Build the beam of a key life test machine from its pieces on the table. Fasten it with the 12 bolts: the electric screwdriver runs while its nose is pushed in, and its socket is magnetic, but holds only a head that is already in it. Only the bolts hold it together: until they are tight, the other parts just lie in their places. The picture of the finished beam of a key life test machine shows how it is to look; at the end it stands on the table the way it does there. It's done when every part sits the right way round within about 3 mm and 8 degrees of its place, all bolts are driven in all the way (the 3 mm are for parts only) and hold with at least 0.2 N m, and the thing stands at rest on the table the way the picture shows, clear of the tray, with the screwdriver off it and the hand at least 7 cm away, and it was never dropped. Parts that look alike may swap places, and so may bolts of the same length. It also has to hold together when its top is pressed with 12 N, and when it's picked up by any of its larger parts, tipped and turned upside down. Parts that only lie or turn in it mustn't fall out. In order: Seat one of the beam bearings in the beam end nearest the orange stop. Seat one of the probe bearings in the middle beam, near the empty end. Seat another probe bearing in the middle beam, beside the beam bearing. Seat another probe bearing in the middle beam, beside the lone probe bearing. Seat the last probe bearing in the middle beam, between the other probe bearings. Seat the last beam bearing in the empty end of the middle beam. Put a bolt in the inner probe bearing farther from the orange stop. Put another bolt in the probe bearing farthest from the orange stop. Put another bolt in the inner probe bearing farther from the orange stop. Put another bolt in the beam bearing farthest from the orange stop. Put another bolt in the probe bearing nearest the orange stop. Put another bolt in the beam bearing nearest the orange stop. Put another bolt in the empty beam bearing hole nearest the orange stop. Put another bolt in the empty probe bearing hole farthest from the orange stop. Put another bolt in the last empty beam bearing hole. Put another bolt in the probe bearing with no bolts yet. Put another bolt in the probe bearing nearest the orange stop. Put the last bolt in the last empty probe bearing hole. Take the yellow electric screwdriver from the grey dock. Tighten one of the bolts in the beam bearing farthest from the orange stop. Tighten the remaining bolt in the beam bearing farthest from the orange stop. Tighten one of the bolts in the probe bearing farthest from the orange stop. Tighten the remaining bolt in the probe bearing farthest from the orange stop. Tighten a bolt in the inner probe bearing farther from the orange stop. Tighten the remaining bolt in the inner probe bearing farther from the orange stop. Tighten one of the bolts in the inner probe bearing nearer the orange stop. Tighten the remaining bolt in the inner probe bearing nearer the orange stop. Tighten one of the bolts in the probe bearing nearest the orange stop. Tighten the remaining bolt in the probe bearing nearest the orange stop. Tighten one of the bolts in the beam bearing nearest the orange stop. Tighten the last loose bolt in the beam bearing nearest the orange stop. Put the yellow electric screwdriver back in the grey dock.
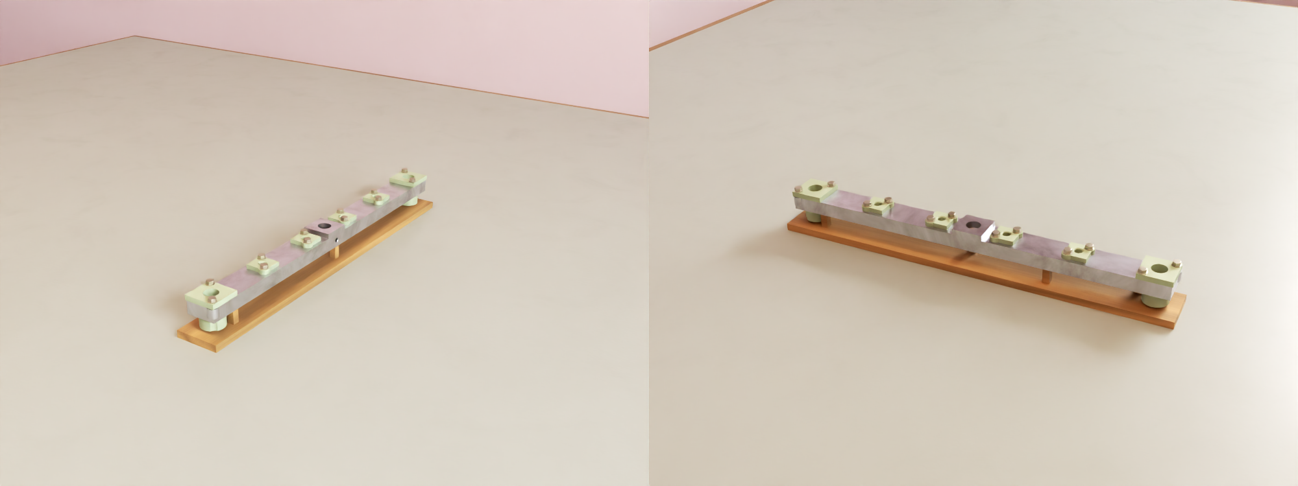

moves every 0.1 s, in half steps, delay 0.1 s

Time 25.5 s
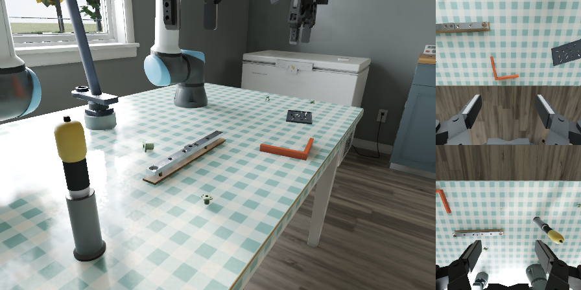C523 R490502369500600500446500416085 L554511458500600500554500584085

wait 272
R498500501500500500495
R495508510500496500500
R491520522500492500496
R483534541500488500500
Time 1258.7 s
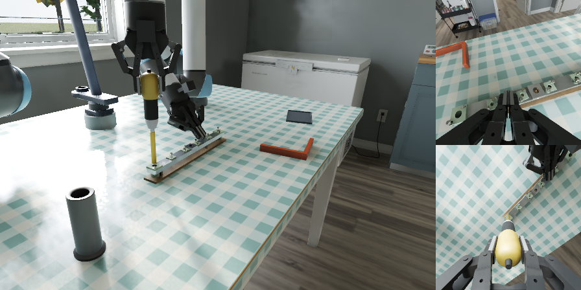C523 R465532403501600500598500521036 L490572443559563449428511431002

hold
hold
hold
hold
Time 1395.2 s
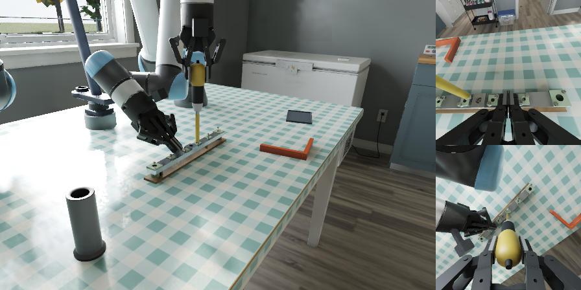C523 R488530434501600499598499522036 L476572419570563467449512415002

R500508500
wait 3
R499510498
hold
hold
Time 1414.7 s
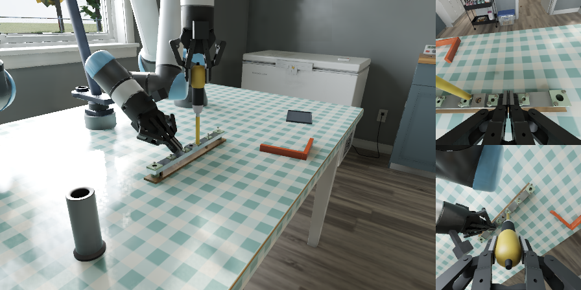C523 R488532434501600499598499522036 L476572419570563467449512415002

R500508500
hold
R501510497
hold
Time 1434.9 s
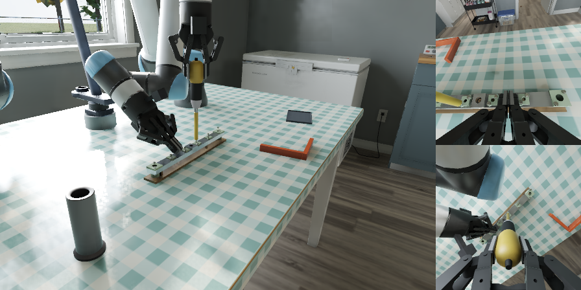C523 R487530438501600498598499522036 L476572419570563467449512415002

hold
R500506500
R500508500
hold
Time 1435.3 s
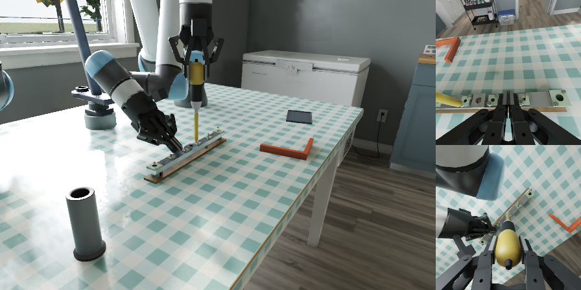C523 R487530438501600499598499522036 L476572419570563467449512415002

R500508500
hold
hold
R499508498
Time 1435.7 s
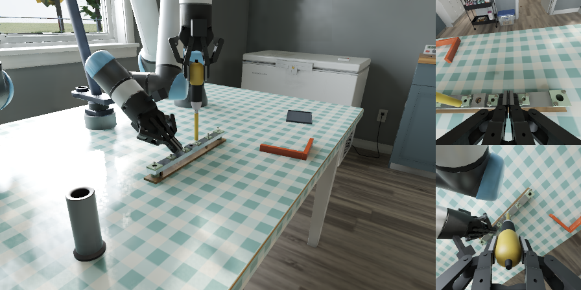C523 R487531438501600499598499522036 L476572419570563467449512415002

hold
R500508500
R500508500
hold
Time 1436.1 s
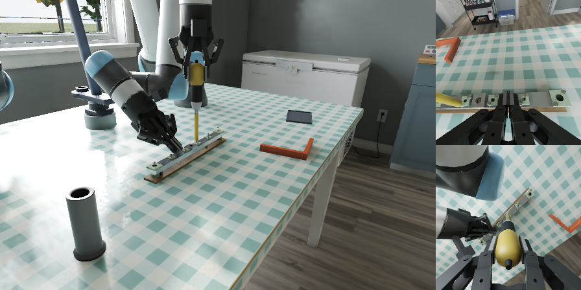C523 R487531438501600499598499522036 L476572419570563467449512415002

R499510498
hold
hold
hold
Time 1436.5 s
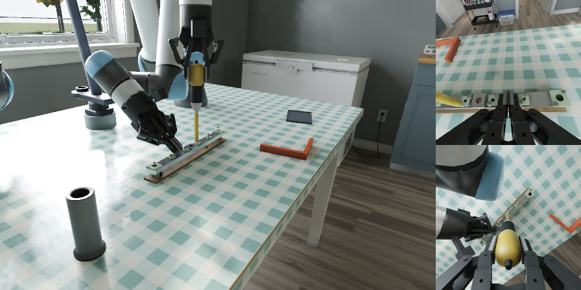C523 R487531438502600499598499522036 L476572419570563467449512415002

hold
hold
R500510500
hold
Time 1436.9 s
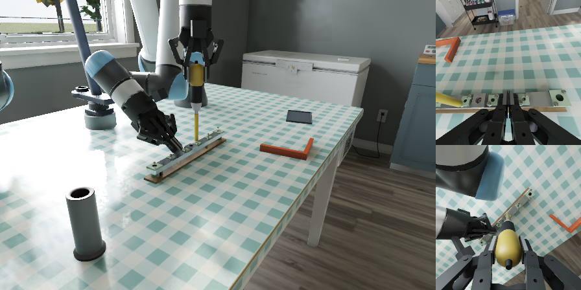C523 R487531438502600499598499522036 L476572419570563467449512415002

hold
hold
hold
R499510498
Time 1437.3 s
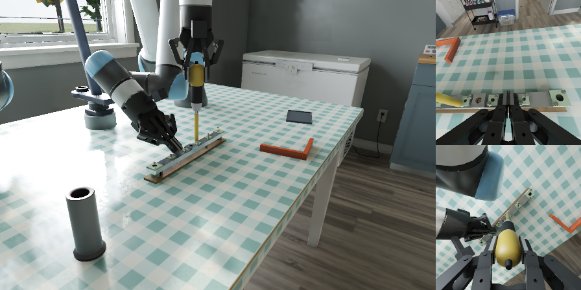C523 R487531438502600499598499522036 L476572419570563467449512415002

hold
hold
hold
hold
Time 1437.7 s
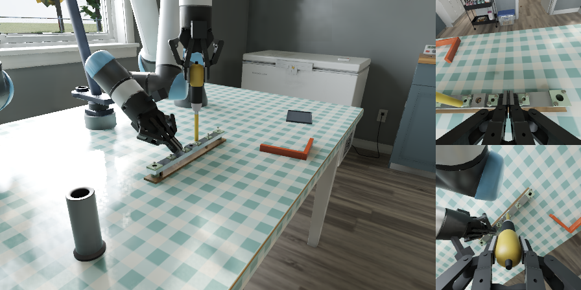C523 R487532438502600499598499522036 L476572419570563467449512415002

R499510498
hold
hold
R500510500
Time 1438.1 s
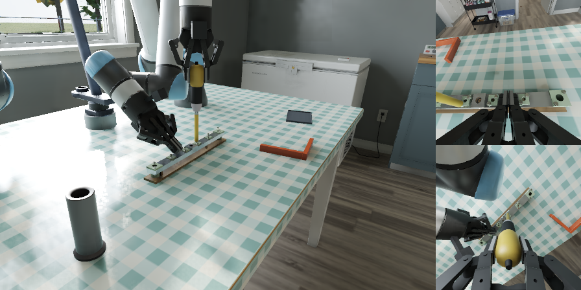C523 R487532438502600499598499522036 L476572419570563467449512415002

hold
R499510498500502500500
hold
hold
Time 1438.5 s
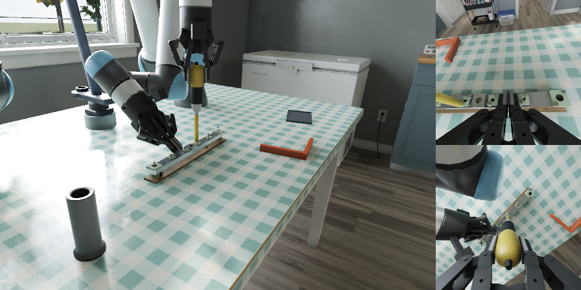C523 R487532437502600499598498521036 L476572419570563467449512415002

hold
hold
R498510501
hold
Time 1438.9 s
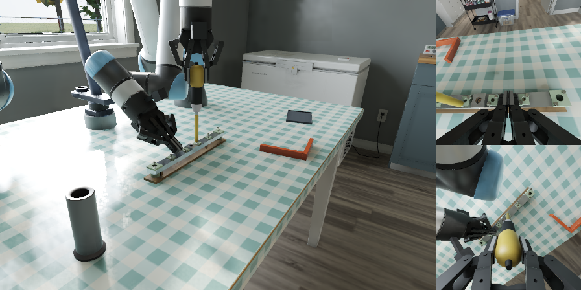C523 R487532438502600499598499522036 L476572419570563467449512415002

R500510500
hold
hold
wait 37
R500506500
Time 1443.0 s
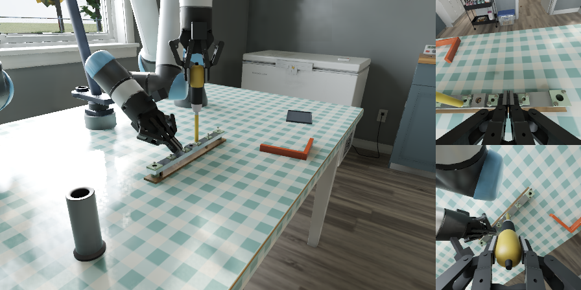C523 R487532438502600499598499521036 L476572419570563467449512415002

R500498500
R500490500
R505484504
R511476510
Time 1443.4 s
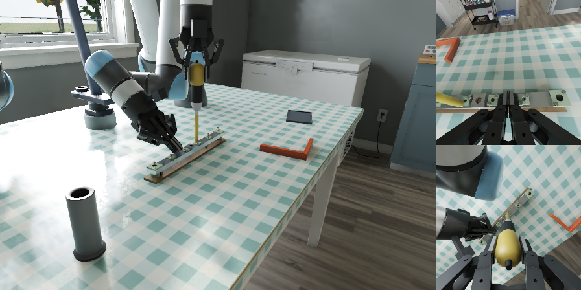C523 R487531438501600499598499521036 L476572419570563467449512415002

R523478521
R531490530
R531498530
R524502523500500500500
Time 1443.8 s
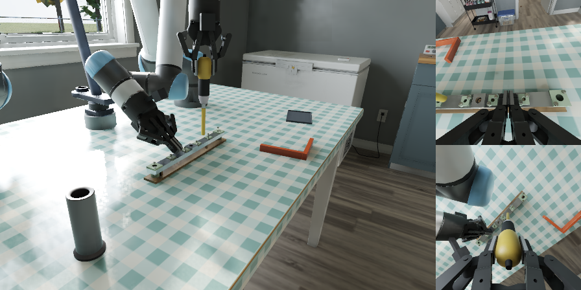C523 R492528443501600498598499521036 L476572419570563467449512415002

R514504515
R506506506
hold
hold
